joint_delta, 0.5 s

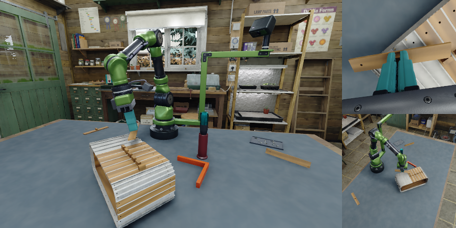R joints 19 12 9 108 -13 78 37, 354 -35 170, -6 19 -98, 96 29 0, 7. Camera 864 198 366, -95 -17 -26, -18 98 0

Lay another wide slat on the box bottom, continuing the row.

R464544444455561424839493
